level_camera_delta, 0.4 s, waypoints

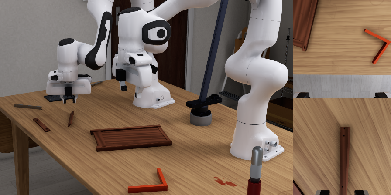R -344 677 2036, 0 100 9, 99 0 10, 30. L -48 480 1563, 0 100 1, 56 0 -83, 80. Camera 774, 0 31 95, 100 -2 0

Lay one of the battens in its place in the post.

R507538450554502505500 L500500500
